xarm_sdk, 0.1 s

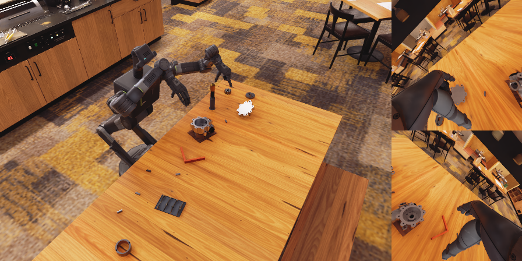R 432 -59 370, -1 0 -100, 100 0 -1, 96, tips 15 -12 123, 21 106 124, 4 106 125, -13 107 122, -28 104 102. L 506 325 291, 0 0 -100, -100 0 0, 72, tips 15 12 123, 15 -106 124, 6 -43 75, -10 -40 67, -22 -39 60. Base. Camera 1277 -1152 1383, -42 61 -67, 84 55 -2
right.set_servo_cartesian([432.1, -58.5, 369.8, -179.7, 0.2, 89.8])
right.set_gripper_position(850)
right.move_thumb(14.9, -11.9, 123.1)
right.move_index(21.1, 105.6, 124.2)
right.move_middle(3.9, 106.2, 125.3)
right.move_ring(-12.6, 106.7, 121.6)
right.move_little(-28.2, 104.3, 102.2)
left.set_servo_cartesian([506.2, 324.9, 290.5, 179.9, -0.2, -90.1])
left.set_gripper_position(635)
left.move_thumb(15.1, 12.3, 123.0)
left.move_index(15.3, -105.6, 123.8)
left.move_middle(6.4, -43.4, 74.8)
left.move_ring(-9.8, -39.8, 66.5)
left.move_little(-21.6, -39.3, 59.7)
base.move(0.0, 0.0, 0.0)

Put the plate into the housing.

right.set_servo_cartesian([432.3, -58.9, 369.6, -179.7, 0.2, 89.8])
left.set_servo_cartesian([510.3, 341.2, 279.4, 179.5, -1.1, -89.1])
left.set_gripper_position(632)
left.move_thumb(15.0, 12.0, 123.1)
left.move_index(15.6, -105.7, 124.2)
left.move_middle(6.4, -43.3, 74.7)
left.move_ring(-9.7, -39.7, 67.2)
left.move_little(-21.5, -39.3, 59.6)
